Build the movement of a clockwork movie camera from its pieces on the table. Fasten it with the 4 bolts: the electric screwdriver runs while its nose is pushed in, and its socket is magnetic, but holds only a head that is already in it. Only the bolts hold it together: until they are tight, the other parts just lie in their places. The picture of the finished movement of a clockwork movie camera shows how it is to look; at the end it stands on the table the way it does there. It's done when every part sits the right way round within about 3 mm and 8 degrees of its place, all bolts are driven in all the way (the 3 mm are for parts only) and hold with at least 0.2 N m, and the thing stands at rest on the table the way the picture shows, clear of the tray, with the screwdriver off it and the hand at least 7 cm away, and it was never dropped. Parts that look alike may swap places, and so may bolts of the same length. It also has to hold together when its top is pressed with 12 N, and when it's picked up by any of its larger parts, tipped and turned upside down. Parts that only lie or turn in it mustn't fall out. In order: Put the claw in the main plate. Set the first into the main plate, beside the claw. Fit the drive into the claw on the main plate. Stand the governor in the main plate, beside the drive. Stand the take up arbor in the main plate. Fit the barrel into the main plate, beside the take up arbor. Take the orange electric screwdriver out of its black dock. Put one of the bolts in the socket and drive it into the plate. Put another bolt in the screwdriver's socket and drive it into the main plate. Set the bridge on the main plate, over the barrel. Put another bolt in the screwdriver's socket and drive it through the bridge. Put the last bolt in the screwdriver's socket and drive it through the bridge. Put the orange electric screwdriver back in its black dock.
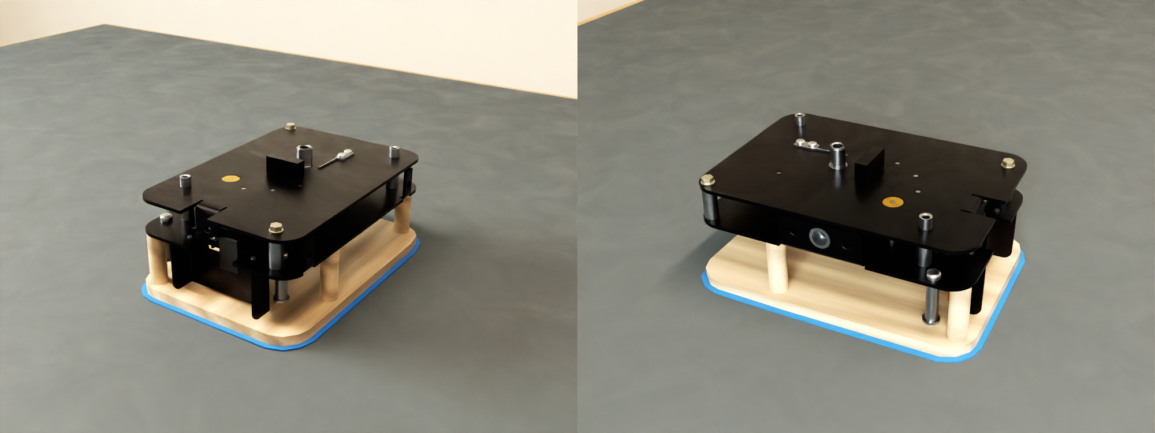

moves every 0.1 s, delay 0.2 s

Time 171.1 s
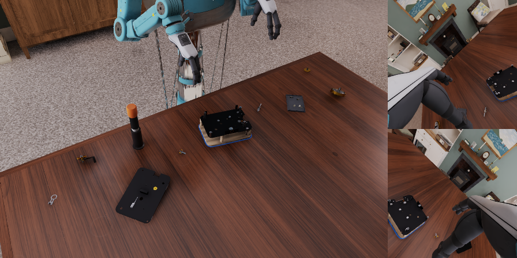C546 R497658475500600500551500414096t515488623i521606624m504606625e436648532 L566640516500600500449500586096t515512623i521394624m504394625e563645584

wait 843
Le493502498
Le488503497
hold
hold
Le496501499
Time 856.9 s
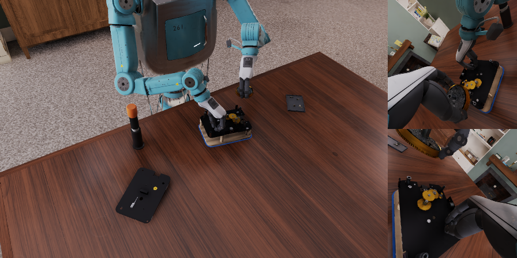C546 R524718467501600501579500439002t515539624i524556626m506555626e437689499 L552692492507600500514499599060t515493625i521417625m504417625e576679574

hold
R500499501500498500500
R500499500500496500500
R500499500500491500500
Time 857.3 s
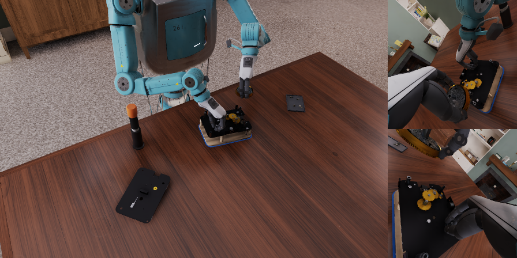C546 R524718467501600501580500439002t515538624i524555626m506555626e437689499 L552692492507600500514499599060t515493625i521417625m504417625e576679574

R500500500500487500500
R500500500500484500500
R500500500500482500500
R500500500500482500500
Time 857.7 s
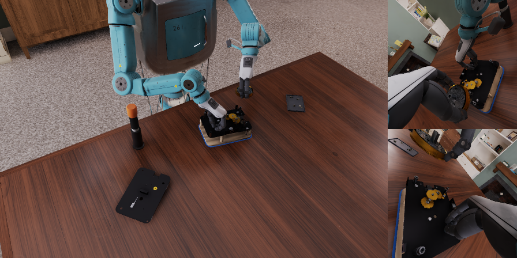C546 R524718467500600501589500454002t515538624i524555626m506555626e435686495 L552692492507600500514499599060t515493625i521417625m504417625e576679574

R499499500500482500500
R499500500500482500500
R500500499500482500500
R500500500501482500500
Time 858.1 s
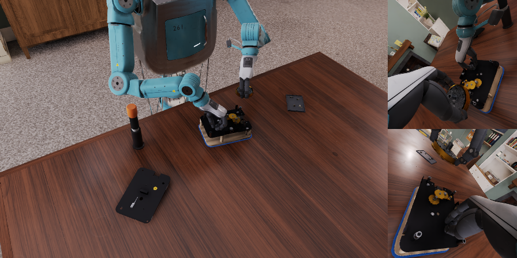C546 R524718467500600501598500481002t515539624i524555626m506555626e433683490 L552692492507600500514499599060t515493625i521417625m504417625e576679574

R500500500501482500500
R499500500500482500500
R499500500500482500500
R500500500500484500500
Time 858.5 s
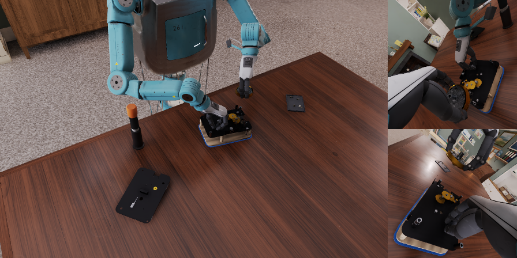C546 R524718467499600501600501508002t515539624i524555626m506555625e434679485 L552692492507600500514499599060t515493625i521417625m504417625e576679574

R500500500500487500500
R500500500500491500500
hold
hold
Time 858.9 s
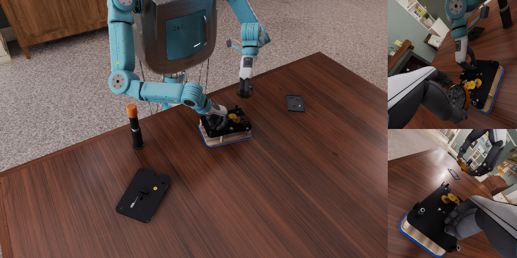C546 R524718466499600501596501528002t515539624i524555626m506555625e437677483 L552692492507600500514499599060t515493625i521417625m504417625e576679574

R499501501500499500500
hold
hold
R500500500
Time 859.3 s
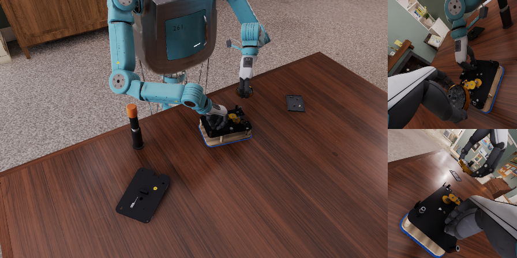C546 R523718466499600501596500529002t515539624i524555626m506555625e437677483 L552692492507600500514499599060t515493625i521417625m504417625e576679574

hold
Rt500504499m500498499
Rt500502500i500499500m500499500
Rt500499500i500501500m500501500
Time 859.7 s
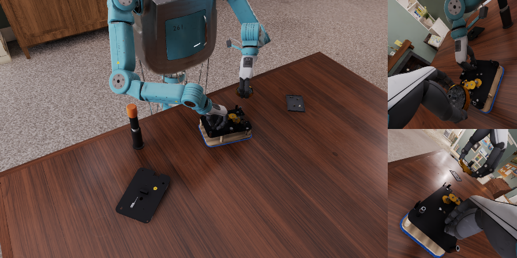C546 R524718466499600501596501529002t515539624i524555626m506555625e437677483 L552692492507600500514499599060t515493625i521417625m504417625e576679574

Rt500499500
Rt500498500i500502500m500502500
Rt500498500i500503500m500503500
Rt500495500i500507500m500506500
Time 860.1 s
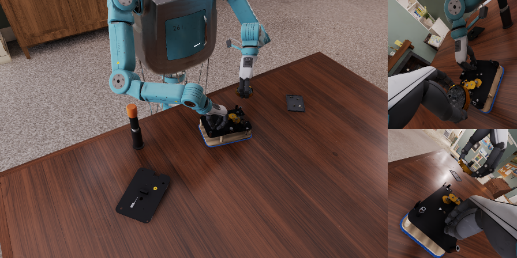C546 R524718466499600501596501529005t515537625i524557626m506556625e437677483 L552692492507600500514499599060t515493625i521417625m504417625e576679574

Rt500495500m500507500
Rm500504500
R500500500i500501500
hold
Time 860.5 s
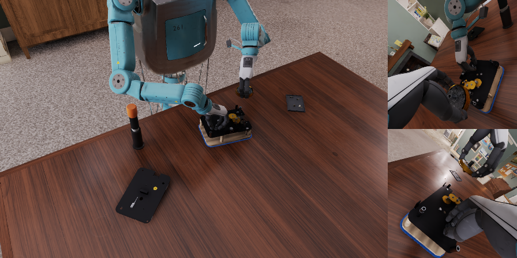C546 R523718466499600501596501529016t515532625i524563626m506563625e437677483 L552692492507600500514499599060t515493625i521417625m504417625e576679574

Rm501500500
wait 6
R500497500
R500493500
R500489500
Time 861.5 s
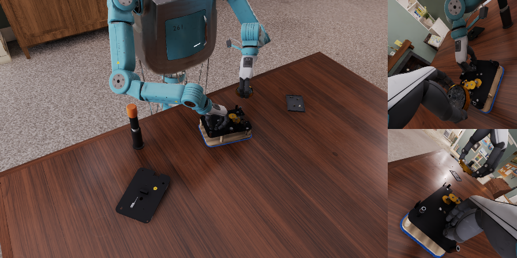C546 R524718466499600501596501529017t515531625i524563626m507563625e437676483 L552692492507600500514499599060t515493625i521417625m504417625e576679574

R500485500
R500482500
R500480500
R500482500
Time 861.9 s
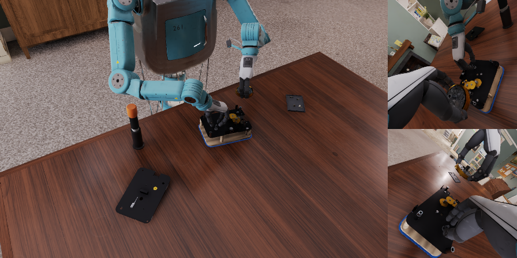C546 R524711466499600501596501529017t515531625i524563626m507563625e437675481 L552692492507600500514499599060t515493625i521417625m504417625e576679574

R500487500
R500493500
R500497500
hold
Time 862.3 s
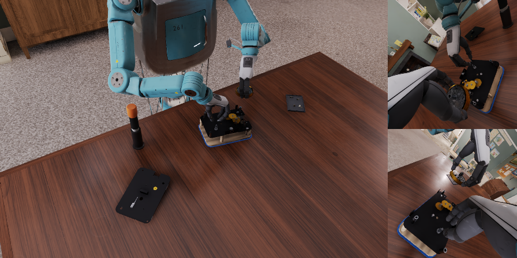C546 R524706466499600501596501529017t515531625i524563626m507563625e437673480 L552692492507600500514499599060t515493625i521417625m504417625e576679574

hold
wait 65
R499500496500502500500 L497501498
R497499490500503500500 L493503496
R494499481499505500500 L487506491
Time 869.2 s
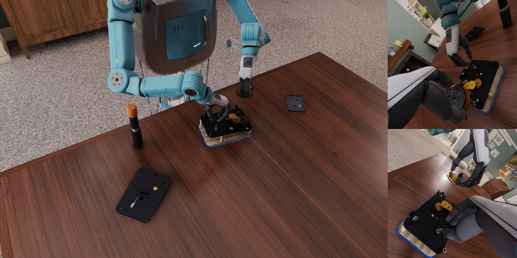C546 R524705466499600501596501529017t515531625i524563626m507563625e437673480 L552692492508600500514499599060t515493625i521417625m504417625e576679573

R492499474498508500500 L481509486
R490498467498510500500 L474512483
R489497461497511500500 L469514480499500500500
R489497463497511500500 L467514479
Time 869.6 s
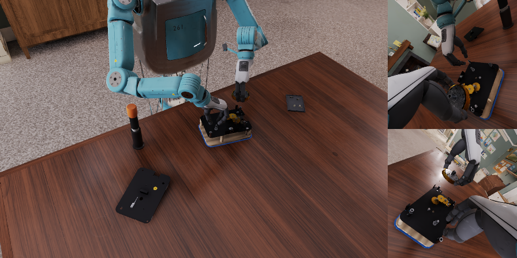C546 R521705457499600499598501519017t515531625i524563626m507563625e435671478 L545696487507600501514498599060t515493625i521417625m504417625e571681569

R490499468497510500500 L468514480
R493499476498507500500 L473513483499500500500
R495499485498504500500 L479513486
R497500492499502500500 L487512492
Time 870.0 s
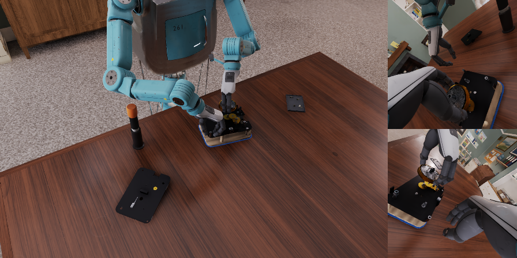C546 R516704442499600496600501504017t515531625i524563626m507563625e434669476 L532702479508600500514499599060t515493625i521417625m504417625e561681562

L495510497
L500507500
hold
hold
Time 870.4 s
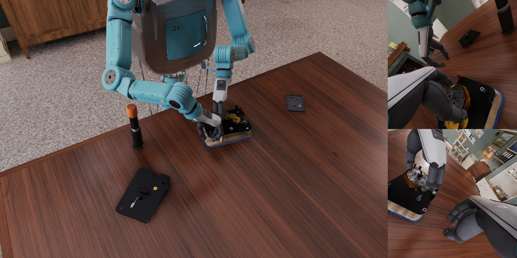C546 R515704439499600495600501502017t515531625i524563626m507563625e434668476 L527707475508600499514499599060t515493625i521418625m504417625e558682561

hold
hold
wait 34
L499501500
L499505500
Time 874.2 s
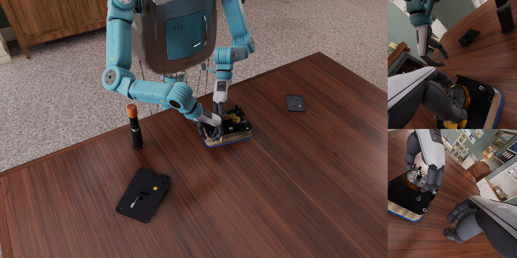C546 R515704439499600495600502502017t515531625i524563626m507563625e434668476 L527708476507600499514500599060t515493625i521418625m504417625e558682561

L499509500
L499511500
L500511500
L500509500
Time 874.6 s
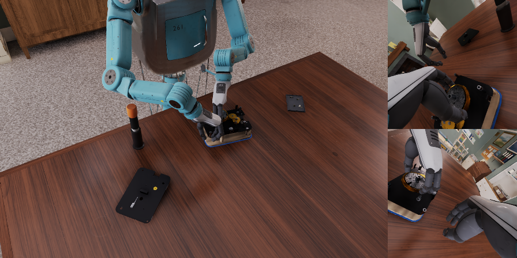C546 R515704439499600495600502502017t515531625i524563626m507563625e434668476 L527711476507600499514500599060t515493625i521418625m504417625e558683562

L500507500
hold
hold
hold
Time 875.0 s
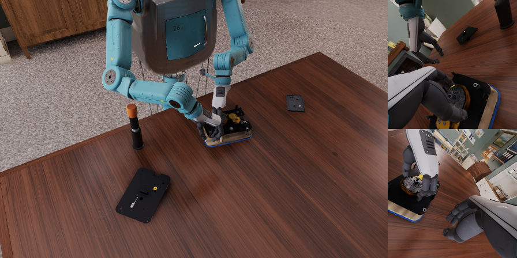C546 R515704439499600495600502502017t515531625i524563626m507563625e434668476 L527715476507600499514500599060t515493625i521418625m504417625e557684563

hold
hold
hold
hold
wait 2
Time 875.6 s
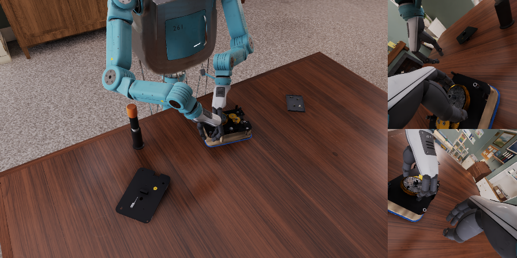C546 R515704439499600495600502502017t515531625i524563626m507563625e434668476 L527714476507600499514500599060t515493625i521418625m504417625e557684563

hold
hold
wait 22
L502499498501500499500
L503499497502500499500
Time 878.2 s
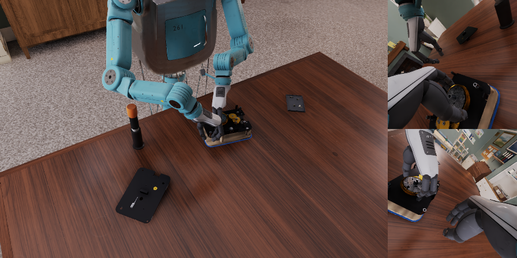C546 R515704439499600495600502502017t515531625i524563626m507563625e434668476 L527714476507600499514500599060t515493625i521418625m504417625e557684563

L504499497502500499500
L504500497
L503500497501500499500
L502499498502500499500
